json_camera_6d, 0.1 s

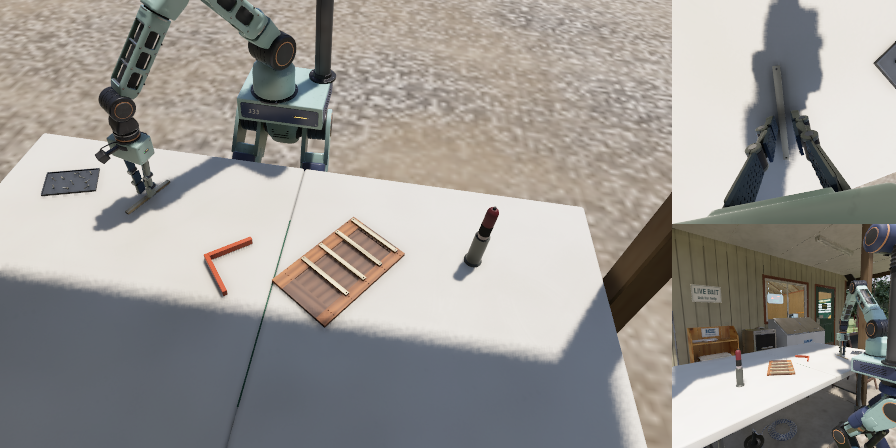R -543 -103 1388, -5 67 74, -92 -32 23, 24. Base. Camera 1035, 5 -66 -75
{"arm": {"position": [-0.543, -0.103, 1.388], "rotation": [-0.393, 0.669, -0.631, -0.918, -0.323, 0.229], "gripper": 0.024}, "base": [0.000, 0.000, 0.000]}

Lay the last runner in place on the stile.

{"arm": {"position": [-0.541, -0.097, 1.391], "rotation": [-0.521, 0.616, -0.590, -0.852, -0.419, 0.315], "gripper": 0.024}, "base": [0.000, 0.000, 0.000]}
